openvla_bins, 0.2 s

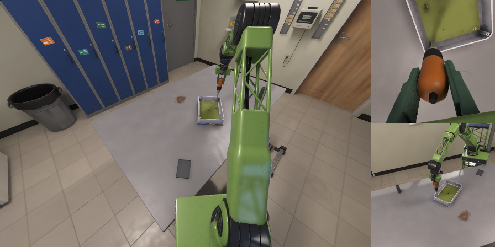R 288 -333 1064, -1 70 72, -99 -8 7, 36. Base. Head -4 46. Camera 745, 0 -69 -72

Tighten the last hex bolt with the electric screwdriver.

128 129 128 128 128 128 0 128 128 128 128 128
